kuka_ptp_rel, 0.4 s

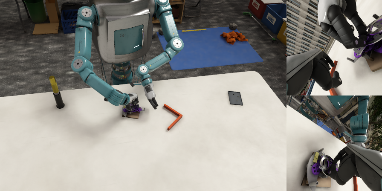R joints 64 26 -55 59 100 -84 -104, 536 -139 803, 10 20 -97, -51 85 12, 0, tips 18 37 107, 19 53 108, 7 45 63. L joints 67 2 -89 78 -3 -78 70, 588 -31 807, 40 24 -88, -91 24 -34, 9, tips 18 -29 107, 18 -64 108, 7 -43 74. Torso joints 262. Base. Camera 1376 -532 1876, -61 33 -72, 43 90 4

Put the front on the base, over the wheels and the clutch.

R: PTP_REL {A1 -0.10, A2 -0.33, A3 -0.09, A4 -0.67, A5 -0.08, A6 -0.19, A7 -0.84}
L: GRIP(9.6)
